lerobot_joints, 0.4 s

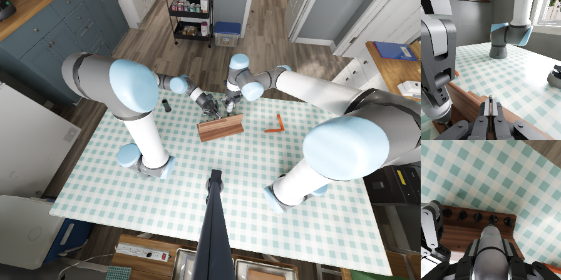R joints 31 11 104 116 91 -1, 454 -30 174, 1 1 -100, 53 -85 0, 35. L joints 7 14 119 89 31 42, 392 37 148, -46 -80 -38, -87 50 0, 2. Camera -100 9 842, 42 6 -91, 15 -99 0
{"right_j1.pos": 31.0, "right_j2.pos": 11.2, "right_j3.pos": 104.0, "right_j4.pos": 115.6, "right_j5.pos": 90.5, "right_j6.pos": -0.7, "right_grip.pos": 41, "left_j1.pos": 7.0, "left_j2.pos": 14.1, "left_j3.pos": 119.0, "left_j4.pos": 89.4, "left_j5.pos": 31.5, "left_j6.pos": 41.8, "left_grip.pos": 2}

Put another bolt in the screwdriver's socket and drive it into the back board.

{"right_j1.pos": 30.9, "right_j2.pos": 11.2, "right_j3.pos": 104.4, "right_j4.pos": 116.2, "right_j5.pos": 90.4, "right_j6.pos": -0.7, "right_grip.pos": 31, "left_j1.pos": 7.0, "left_j2.pos": 14.4, "left_j3.pos": 119.1, "left_j4.pos": 89.7, "left_j5.pos": 31.5, "left_j6.pos": 41.7, "left_grip.pos": 0}
